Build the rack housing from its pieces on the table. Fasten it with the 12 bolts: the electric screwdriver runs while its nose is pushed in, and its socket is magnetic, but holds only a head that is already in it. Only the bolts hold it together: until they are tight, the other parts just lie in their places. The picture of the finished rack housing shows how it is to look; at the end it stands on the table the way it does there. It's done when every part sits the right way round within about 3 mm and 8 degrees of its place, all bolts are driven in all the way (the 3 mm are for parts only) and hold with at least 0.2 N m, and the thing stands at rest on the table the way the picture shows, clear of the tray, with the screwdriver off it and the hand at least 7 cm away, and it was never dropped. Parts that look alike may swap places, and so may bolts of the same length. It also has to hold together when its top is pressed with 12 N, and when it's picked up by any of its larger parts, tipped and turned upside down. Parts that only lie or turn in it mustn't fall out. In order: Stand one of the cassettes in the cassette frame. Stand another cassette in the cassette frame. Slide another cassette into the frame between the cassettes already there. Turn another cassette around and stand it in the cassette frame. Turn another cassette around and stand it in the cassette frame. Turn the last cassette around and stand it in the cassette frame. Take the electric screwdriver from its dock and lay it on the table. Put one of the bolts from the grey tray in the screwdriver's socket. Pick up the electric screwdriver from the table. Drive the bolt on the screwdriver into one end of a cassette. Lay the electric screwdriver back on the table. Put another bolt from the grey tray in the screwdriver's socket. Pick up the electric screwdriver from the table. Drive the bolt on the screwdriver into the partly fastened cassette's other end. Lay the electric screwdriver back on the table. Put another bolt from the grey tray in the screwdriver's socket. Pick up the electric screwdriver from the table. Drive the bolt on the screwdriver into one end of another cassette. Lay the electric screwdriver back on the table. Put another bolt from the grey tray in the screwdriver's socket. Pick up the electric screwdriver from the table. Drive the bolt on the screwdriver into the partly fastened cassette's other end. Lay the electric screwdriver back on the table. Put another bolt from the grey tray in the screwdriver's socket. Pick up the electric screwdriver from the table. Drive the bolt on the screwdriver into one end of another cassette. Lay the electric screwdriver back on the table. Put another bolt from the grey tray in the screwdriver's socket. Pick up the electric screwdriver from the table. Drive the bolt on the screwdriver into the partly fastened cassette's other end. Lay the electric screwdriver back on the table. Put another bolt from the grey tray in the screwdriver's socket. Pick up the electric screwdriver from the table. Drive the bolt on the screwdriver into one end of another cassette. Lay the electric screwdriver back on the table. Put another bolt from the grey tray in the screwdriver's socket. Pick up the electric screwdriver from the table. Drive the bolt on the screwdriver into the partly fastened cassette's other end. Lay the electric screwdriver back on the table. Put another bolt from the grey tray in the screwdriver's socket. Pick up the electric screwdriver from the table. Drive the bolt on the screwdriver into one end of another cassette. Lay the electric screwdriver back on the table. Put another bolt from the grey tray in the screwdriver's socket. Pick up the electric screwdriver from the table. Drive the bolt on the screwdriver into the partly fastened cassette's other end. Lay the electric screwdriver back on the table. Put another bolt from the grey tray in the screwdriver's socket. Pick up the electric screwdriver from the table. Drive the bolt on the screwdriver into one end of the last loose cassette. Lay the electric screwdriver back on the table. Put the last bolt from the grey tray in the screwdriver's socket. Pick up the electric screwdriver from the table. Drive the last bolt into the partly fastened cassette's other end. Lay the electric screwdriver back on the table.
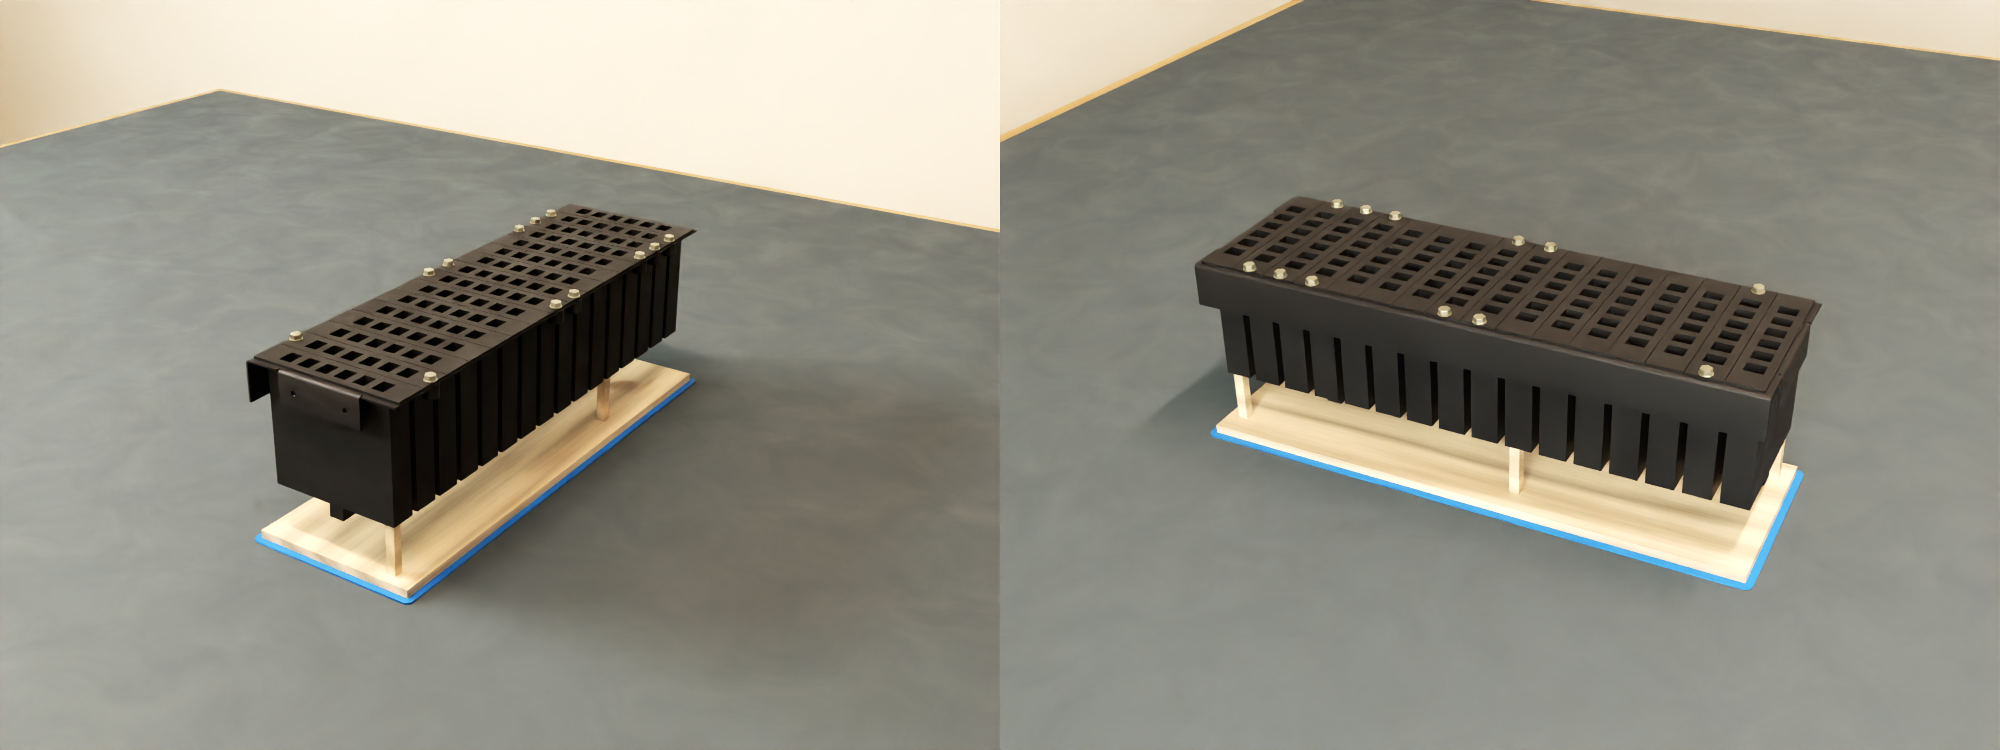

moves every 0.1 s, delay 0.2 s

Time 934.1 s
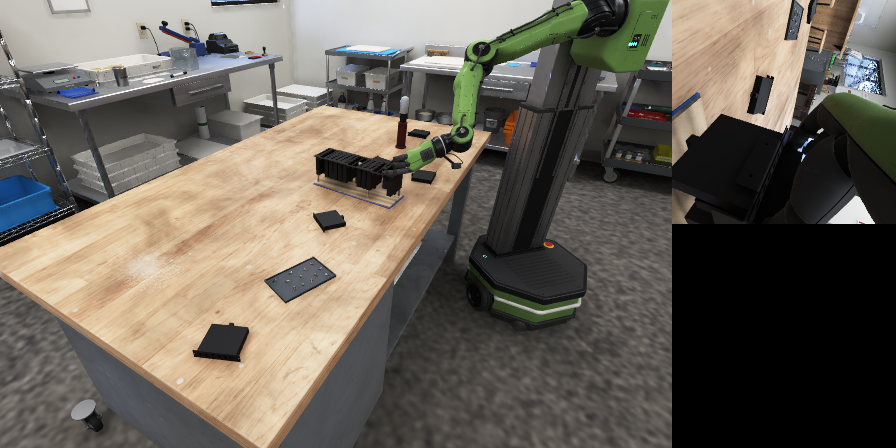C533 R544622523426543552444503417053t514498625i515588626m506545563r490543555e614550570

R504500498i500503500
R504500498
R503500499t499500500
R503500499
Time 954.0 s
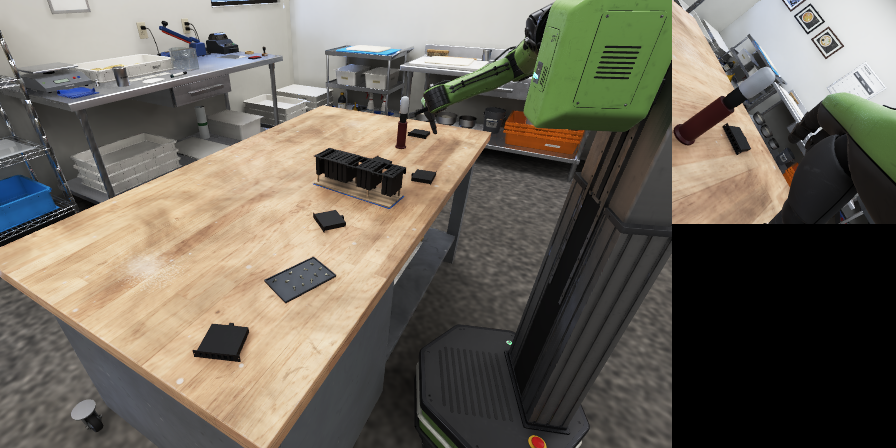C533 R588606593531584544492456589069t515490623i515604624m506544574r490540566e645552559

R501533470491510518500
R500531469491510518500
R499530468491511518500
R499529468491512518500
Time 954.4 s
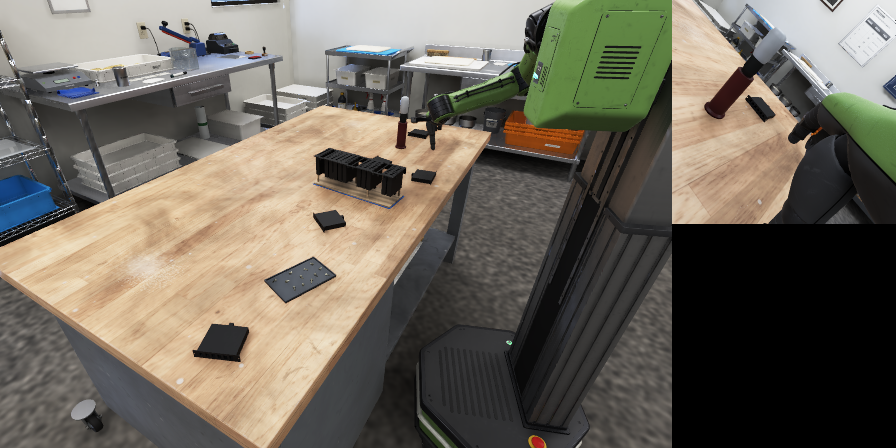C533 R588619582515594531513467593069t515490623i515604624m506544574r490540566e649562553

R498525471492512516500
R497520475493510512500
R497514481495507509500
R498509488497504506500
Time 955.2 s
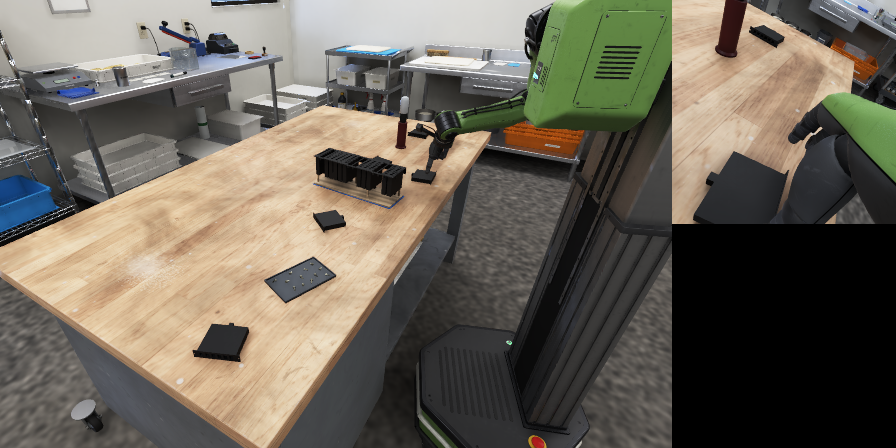C533 R585636563486598514543494590069t515490623i515604624m506544574r490540566e654576539

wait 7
R500501500500500501500
R500504499499500502500
R500508499499500502500
R501512498498500503500
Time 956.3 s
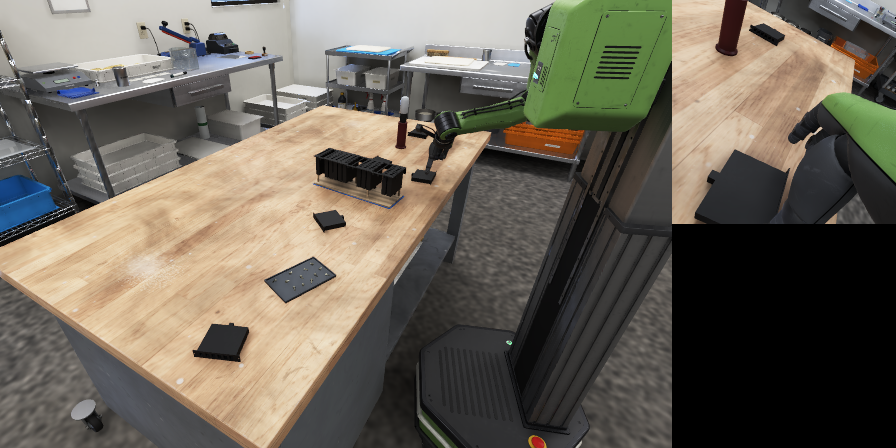C533 R585636563485598513543494590069t515490623i515604624m506544574r490540566e654576539

R500514498497499503500
R500515499497500500500
R499514500497500498500
R499512500498500498500
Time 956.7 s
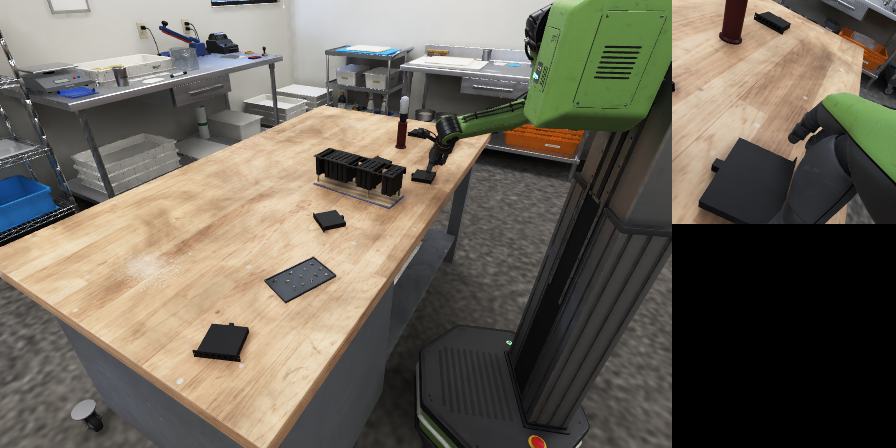C533 R585642562482598510543499590069t515490623i515604624m506544574r490540566e656577537

R500510500498500498500
R500507501
R500503501
R500501500
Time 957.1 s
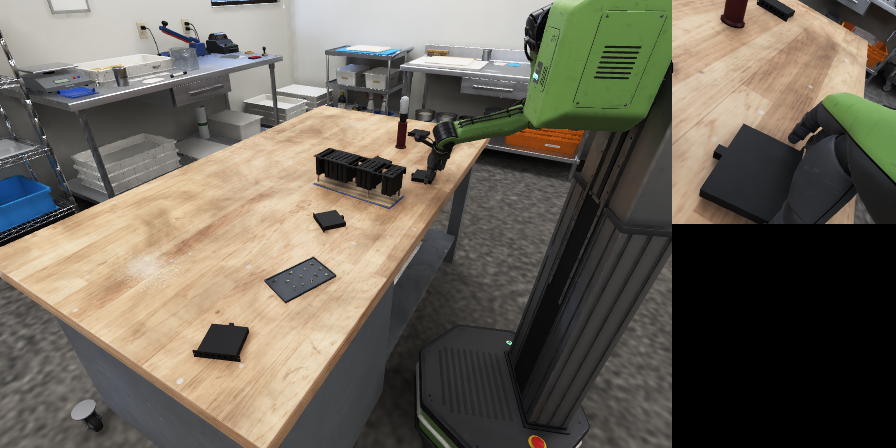C533 R585647562485599507543500590069t515490623i515604624m506544574r490540566e654580534

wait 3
Rt500508501i500492501
Rt500516501i500483501
Rt500515501i500484501
Rt500512500i500497500
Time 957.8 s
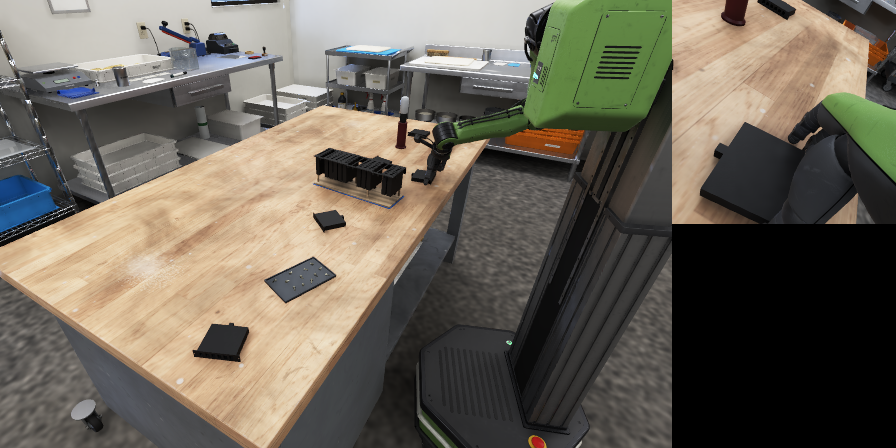C533 R585647562485599507543501590066t515492624i515602624m506544574r490540566e654581534

Rt500502501i500496501
Rt501506501i501490501m500500497r500500498
Rt501507501i500486501r500500497
Rt500509500m500500497
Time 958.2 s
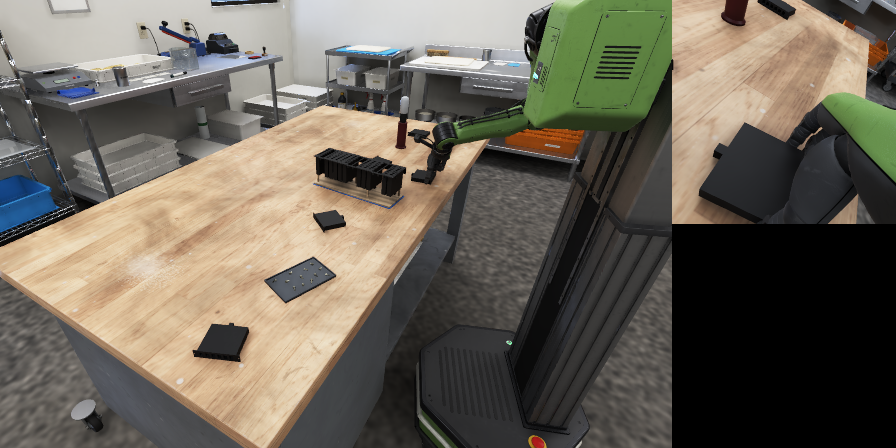C533 R585647562485599507543501590050t514503624i515593625m506544574r490540566e654581534

Rt500510500i500489500m500500497r500500497
Ri501490500m500500497r500500497
Rm500500497
Rm500500497r500500497
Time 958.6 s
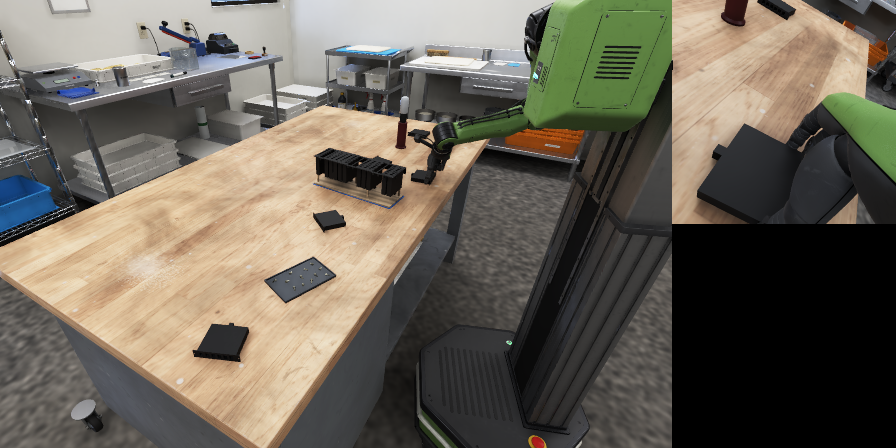C533 R585647563485599507543501590050t515502625i515590625m506544570r490540563e654581534

Rt500519500i501482500m500500497
Rt501529499i502471498m500500497r500501498
Rt501530498i502470497m500500497r500501498
Rt502532497i502469496m500501498
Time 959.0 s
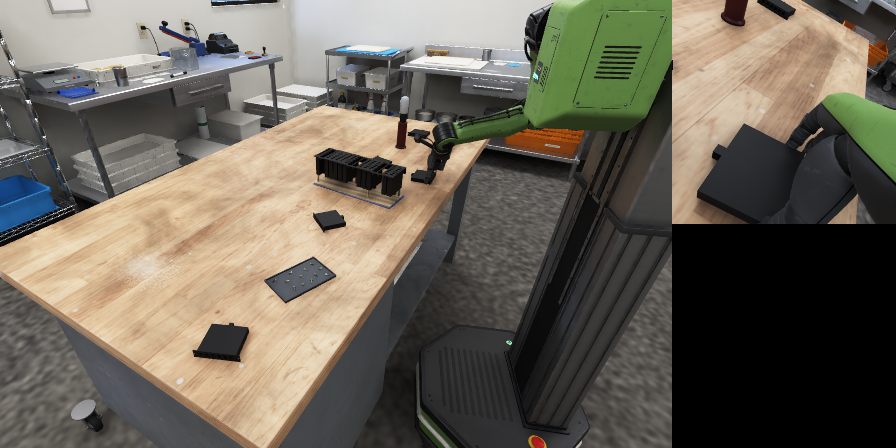C533 R585647563485599507543501590050t515502624i515590625m506544566r490540559e654581534

Rm500501498r500501498
hold
Rr500501499
Rr500501500
Rt501531497
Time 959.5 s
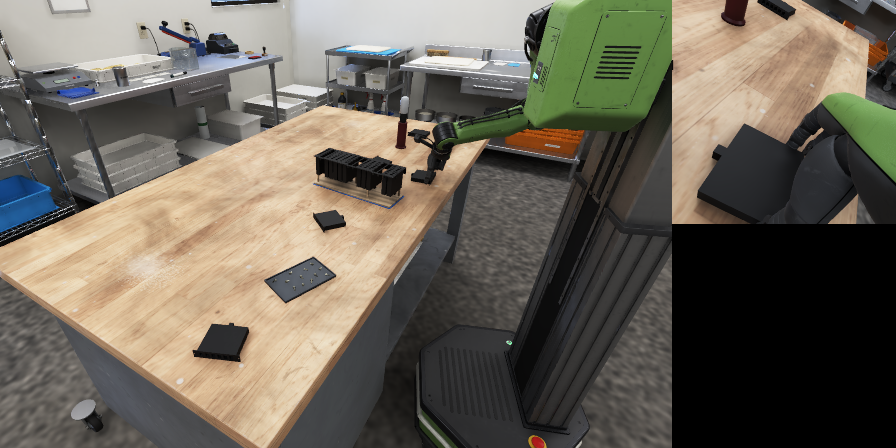C533 R585647563485599507543501590049t515503624i515589625m506545563r490543556e654581534

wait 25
R500496500
R499485499502499499500
R497476501504496498500
R489472505504490496500
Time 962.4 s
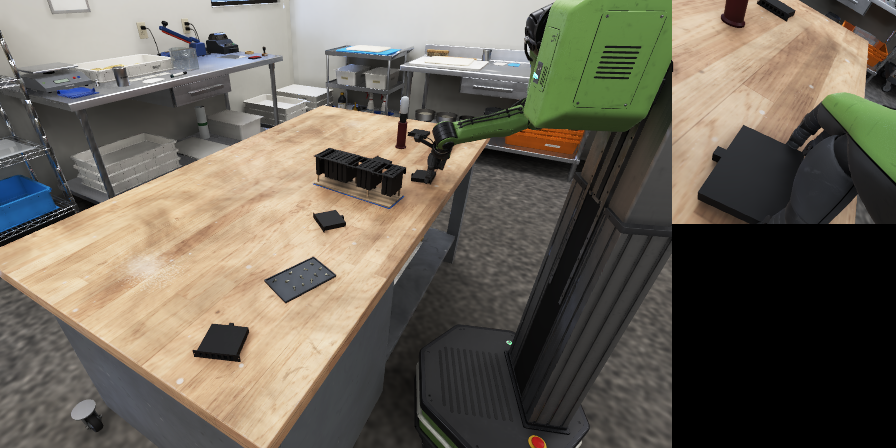C533 R585646563485599507543500590049t514503624i515589625m506545563r490543556e654581534

R481472510504484493500t502531497
R475474515504480490500
R473477518504479489500
R474476520505479489500
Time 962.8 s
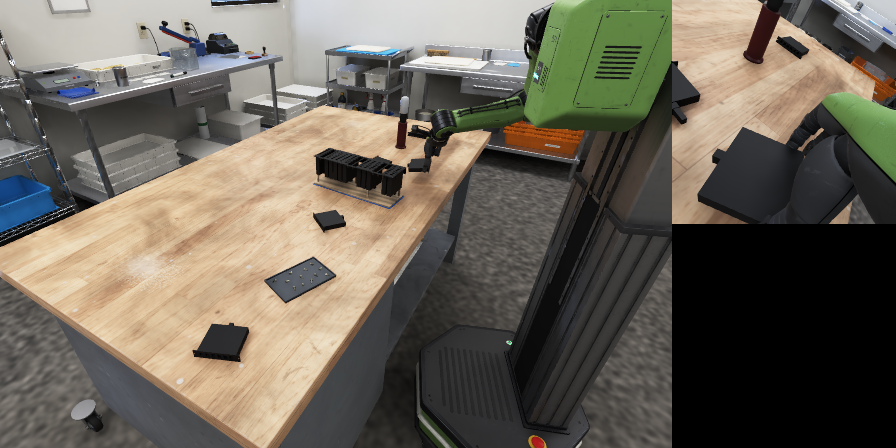C533 R580634566491599511526491596049t514503624i515589625m506545563r490543556e652577540

R476474520506479488500
R476472519507480487500
R476470518507480487500
R478468519508481487500
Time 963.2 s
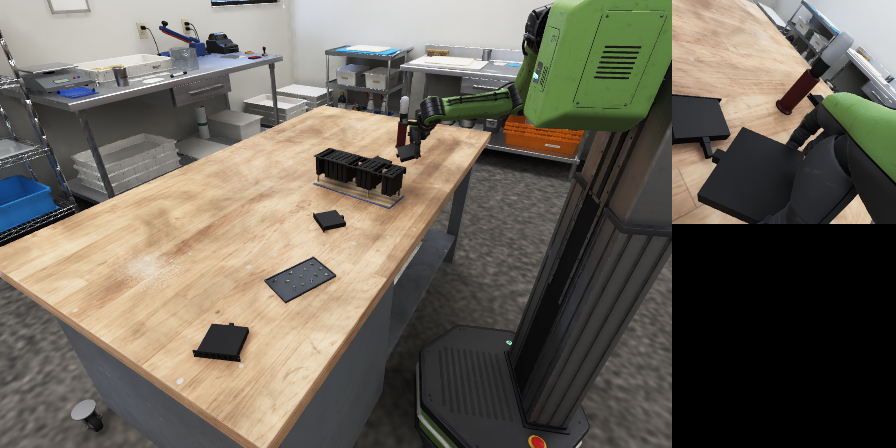C533 R569624574505598518492482598049t514503624i515589625m506545563r490543556e644574546

R481466520509481487500
R483465520510482486500
R485464520510483485500
R486463519510484484500
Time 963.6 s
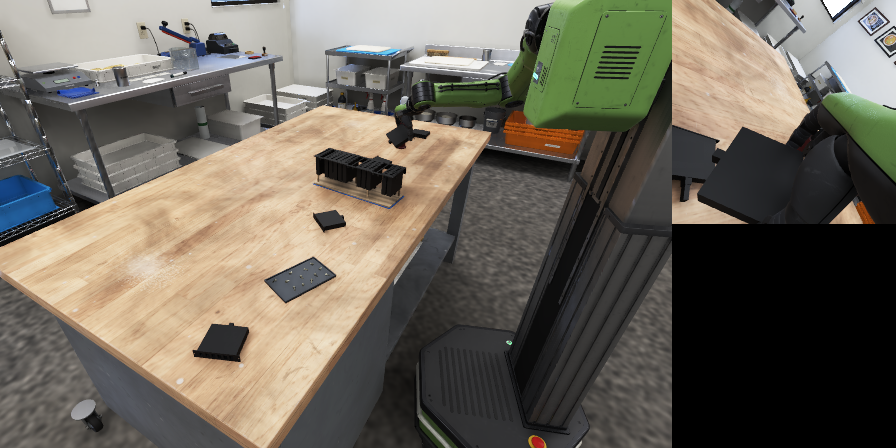C533 R561610583517593533461476589049t515503624i515589625m506545563r490543556e638569551

R486461519511485484500
R487459519512485484500
R488457519512486484500
R489455519512487483500
